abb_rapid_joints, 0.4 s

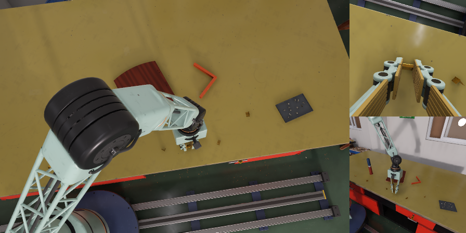R joints 59 37 118 -13 28 -55, 338 -573 39, -12 -2 -99, -14 99 0, 21. Torso joints 25. Base. Camera 107 -487 1235, 30 -4 -95, -14 -99 -1
MoveAbsJ [58.6,37.2,118.2,-13.0,28.0,-54.6], vmax, fine, tool0;
g_MoveTo 21.2;
Set_torso [25.1];
Set_base [0.0,0.0,0.0];

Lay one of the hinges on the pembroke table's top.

MoveAbsJ [55.7,35.7,119.3,-12.0,28.9,-42.6], vmax, fine, tool0;
g_MoveTo 0.5;
